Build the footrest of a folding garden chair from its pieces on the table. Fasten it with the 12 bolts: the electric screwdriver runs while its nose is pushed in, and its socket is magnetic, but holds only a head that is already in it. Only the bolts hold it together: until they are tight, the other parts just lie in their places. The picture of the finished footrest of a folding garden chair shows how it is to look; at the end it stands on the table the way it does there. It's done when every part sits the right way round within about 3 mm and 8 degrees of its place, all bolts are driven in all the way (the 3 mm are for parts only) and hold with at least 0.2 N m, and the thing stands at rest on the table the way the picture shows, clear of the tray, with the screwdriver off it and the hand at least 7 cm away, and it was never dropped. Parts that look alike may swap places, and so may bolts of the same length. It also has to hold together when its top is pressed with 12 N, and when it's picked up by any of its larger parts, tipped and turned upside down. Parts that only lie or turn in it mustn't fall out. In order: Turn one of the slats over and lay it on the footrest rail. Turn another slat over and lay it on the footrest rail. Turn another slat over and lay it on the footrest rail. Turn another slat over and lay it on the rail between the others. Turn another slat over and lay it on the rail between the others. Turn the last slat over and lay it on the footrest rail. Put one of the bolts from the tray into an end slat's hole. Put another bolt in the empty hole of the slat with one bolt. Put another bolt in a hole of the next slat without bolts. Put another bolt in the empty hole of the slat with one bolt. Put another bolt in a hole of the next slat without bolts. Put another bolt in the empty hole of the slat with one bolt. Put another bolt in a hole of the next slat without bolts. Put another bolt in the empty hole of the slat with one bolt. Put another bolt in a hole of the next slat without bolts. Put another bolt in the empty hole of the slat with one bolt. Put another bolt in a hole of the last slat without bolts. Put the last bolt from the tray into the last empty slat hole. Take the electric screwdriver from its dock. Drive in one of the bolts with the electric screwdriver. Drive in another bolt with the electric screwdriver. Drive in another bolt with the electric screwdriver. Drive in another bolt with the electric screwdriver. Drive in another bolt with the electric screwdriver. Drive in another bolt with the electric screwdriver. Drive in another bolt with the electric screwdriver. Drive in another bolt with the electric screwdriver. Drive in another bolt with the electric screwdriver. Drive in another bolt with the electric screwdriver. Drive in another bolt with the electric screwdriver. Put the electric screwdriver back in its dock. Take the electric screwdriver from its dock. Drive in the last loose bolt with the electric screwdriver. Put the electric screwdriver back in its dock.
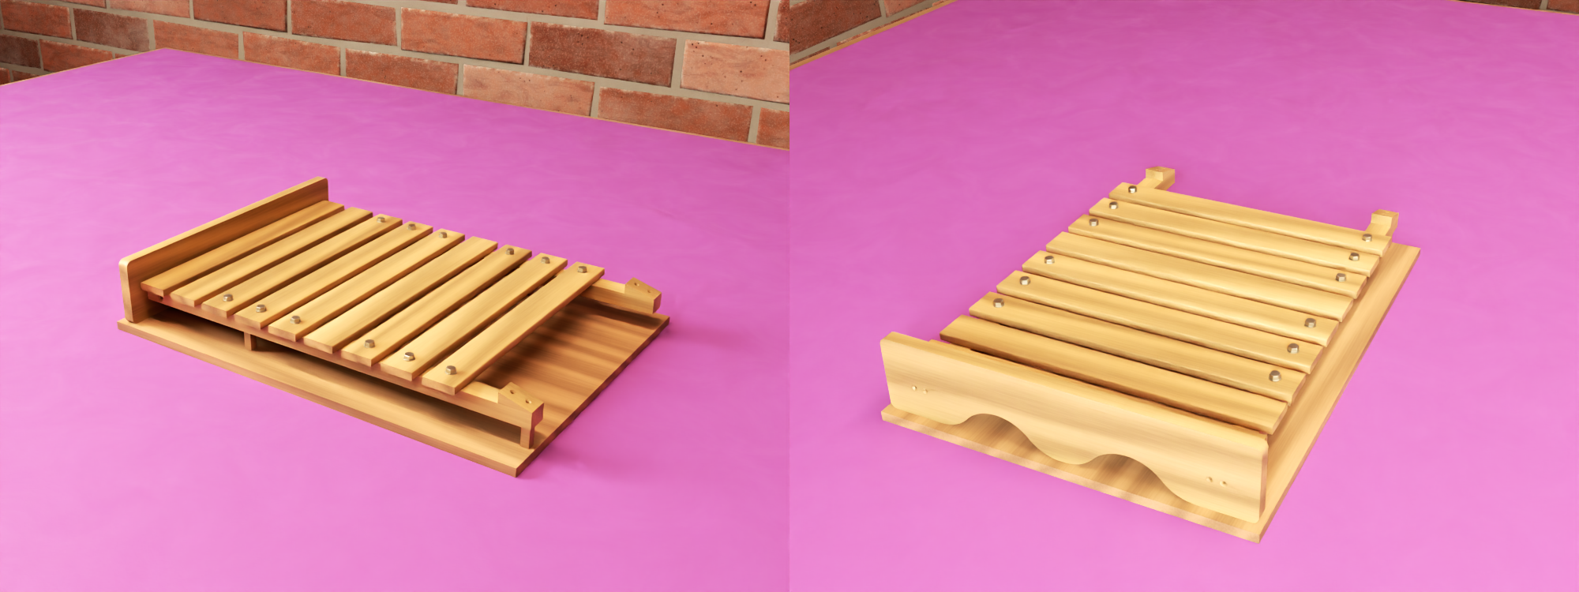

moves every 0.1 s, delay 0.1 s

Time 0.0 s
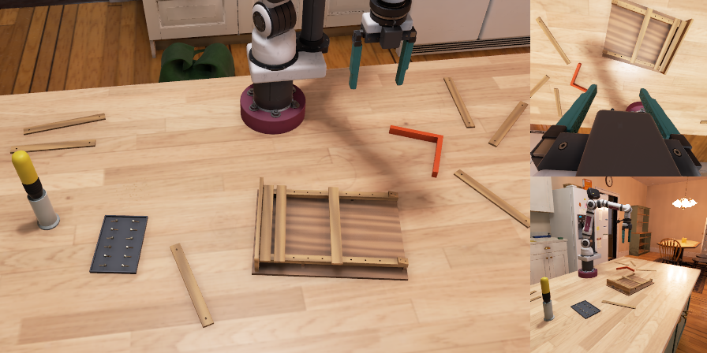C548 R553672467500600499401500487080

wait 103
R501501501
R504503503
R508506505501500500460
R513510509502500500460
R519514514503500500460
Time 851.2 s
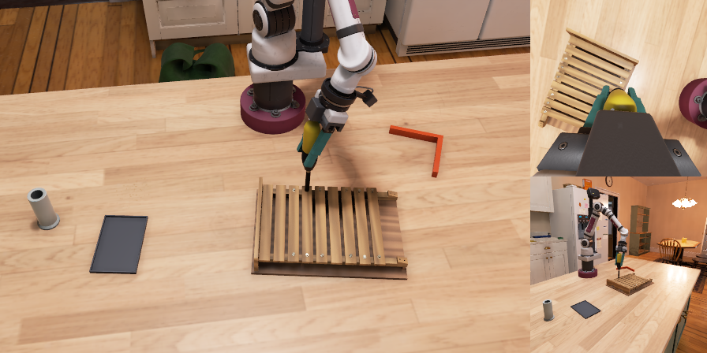C548 R519713458465593491472499596034

R500499498502500501500
R501500495505500501500
R502500492508500502500
R503501490509500503500
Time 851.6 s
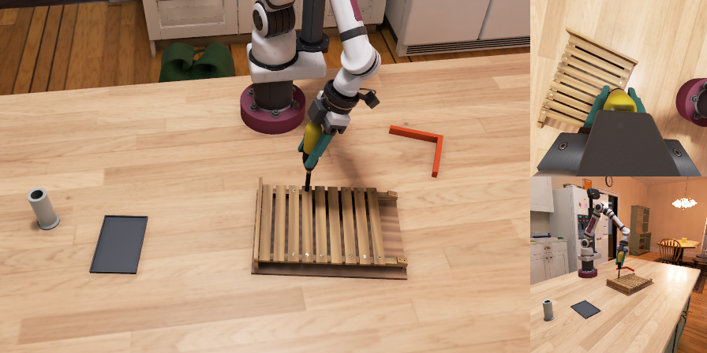C548 R520712456464593496472493596034

R503501489510500503500
R503502489510500503500
R503502489509499503500
R503502489509499503500
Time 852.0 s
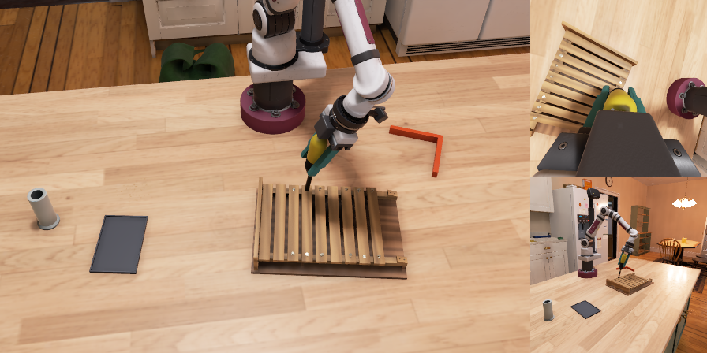C548 R521712452459590513474475593034

R503503489509499503500
R503502490508500502500
R502501492505500501500
R501500495503499501500
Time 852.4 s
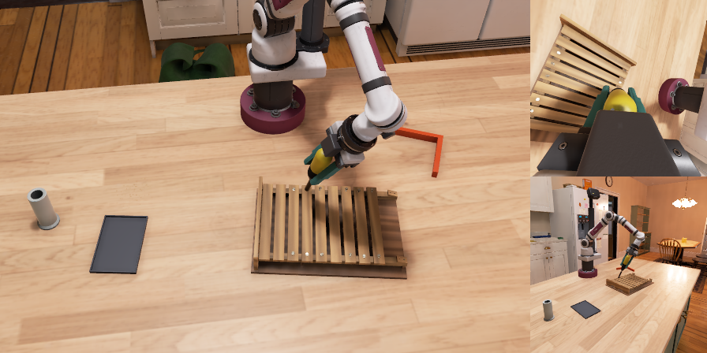C548 R522713448456586526475460588034

R500498498
R500496500
R500494502498500499500
R500492503496500499500
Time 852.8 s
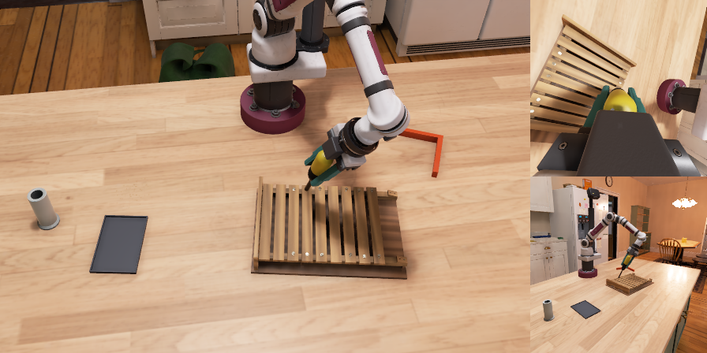C548 R522713447455585527474459587034

R500491502496500499500
R500491501496501499500
R501490501494501498500
R503489503491500497500
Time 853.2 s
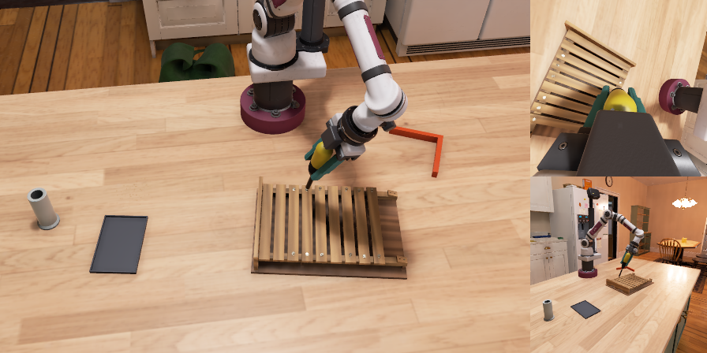C548 R522709448457588521474466590034

R506490507488500497500
R507492511486500497500
R507493512487500496500
R506493511489500496500
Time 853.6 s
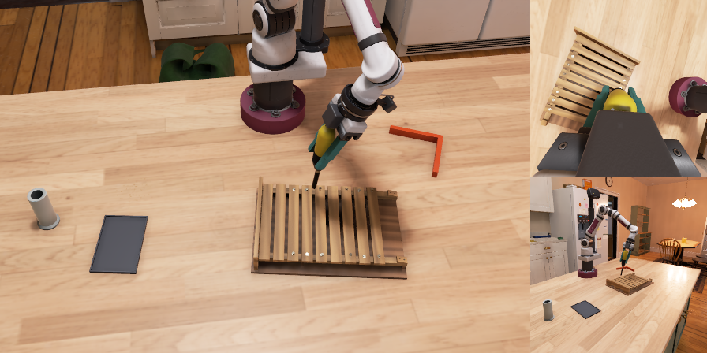C548 R525706451461592502472486595034

R505494508491500497500
R505496507494500498500
R504496507497500499500
R502496505
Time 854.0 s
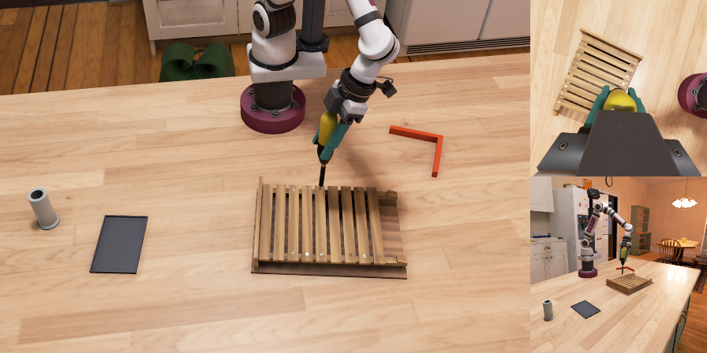C548 R527704455464593491472499596034

R501498503
R500499501500501500500
hold
hold
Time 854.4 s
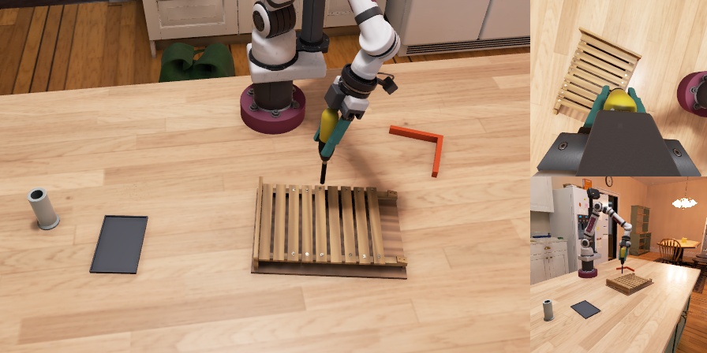C548 R527703456465593491472499596034

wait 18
R501500501499500500500
R501504504497500500500
R501507508495500501500
R501509511494500502500
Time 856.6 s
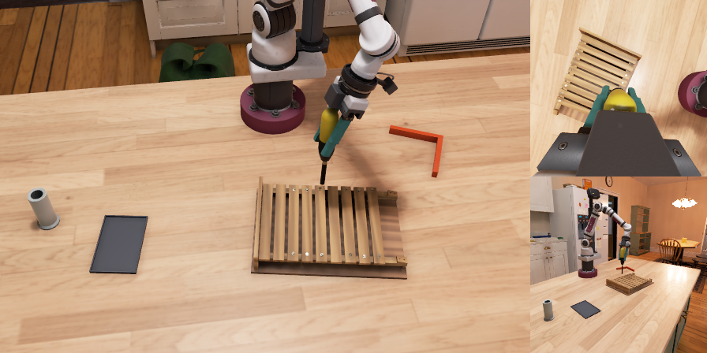C548 R528704456464593489473501596034

R501510511494500502500
R501508510495500502500
R501506507497500501500
R500504503
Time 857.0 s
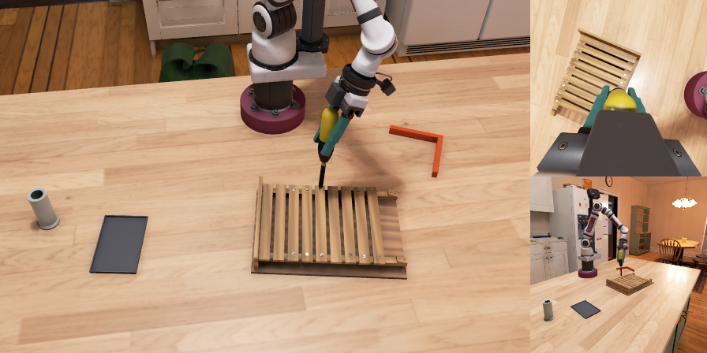C548 R528709461461590480472509596034

R500504501
R500504500
R500504500
R500504499
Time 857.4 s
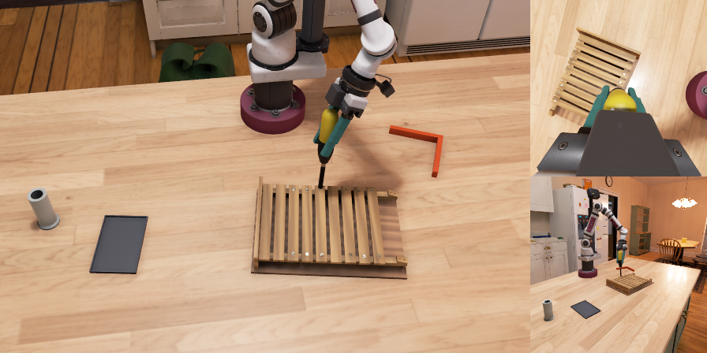C548 R528710462461590479472510596034

hold
R499502500500500500500
R499502499
R499502497503500499500
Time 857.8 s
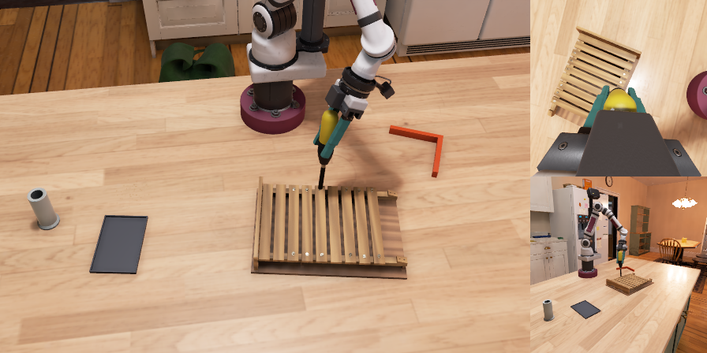C548 R528711462461590479472510595034

R498501496505500498500
R498501495506500498500
R498501494506500498500
R498502494506500498500
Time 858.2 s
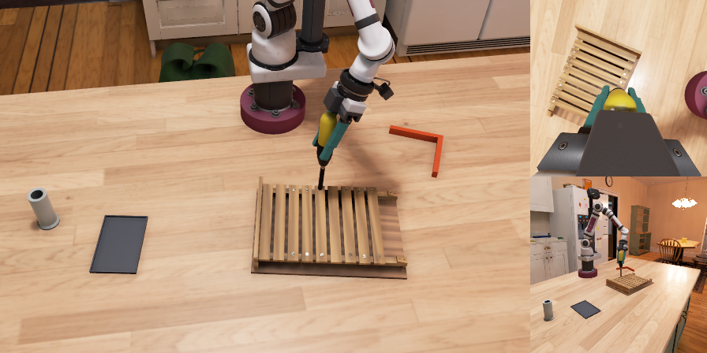C548 R528711460463592484472505596034

R498502495504500499500
R499503498502500499500
R499504499
hold
